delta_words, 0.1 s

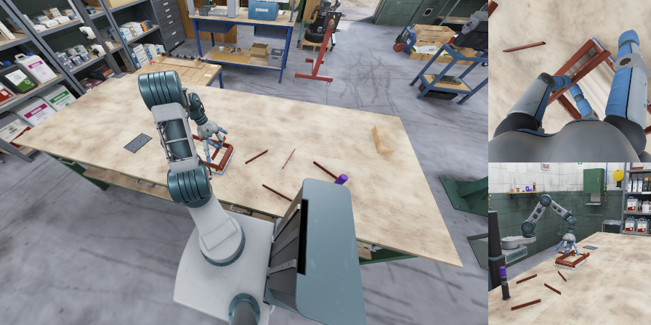R -140 656 588, 36 92 -13, -87 38 31, 1, tips 0 -9 158, 108 0 151, 0 11 158, -108 0 151. Base. Head -75 54. Camera 778, 0 81 59, 100 0 0

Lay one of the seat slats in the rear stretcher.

R right 1 down 16 near 1 tipnear 1 tipright 3 close 1t500505498i500500500m500490495r500500500 B500500500
